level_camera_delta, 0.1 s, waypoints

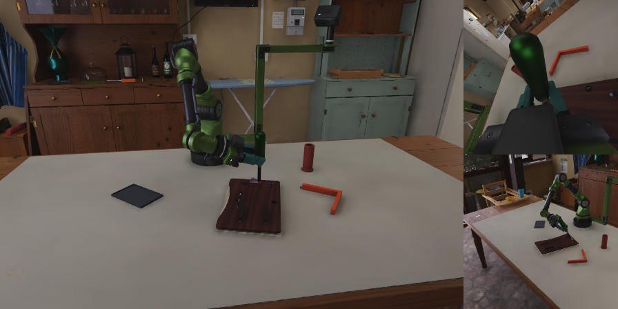R 87 367 930, 89 34 29, 13 43 -89, 33. Camera 507, 0 36 93, 100 0 0

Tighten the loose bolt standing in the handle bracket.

R500490502500500499467
